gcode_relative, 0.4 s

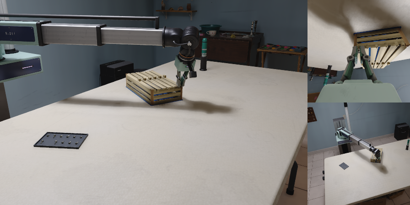R 809 442 89, -32 27 -91, -61 -79 -2, 6. Base. Camera 1404 -630 449, -53 77 -35, 82 57 -1

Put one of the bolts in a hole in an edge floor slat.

G91 G1 X-1.1 Y0.3 Z-1.1 A0.0 B0.0 C0.0 S0.0
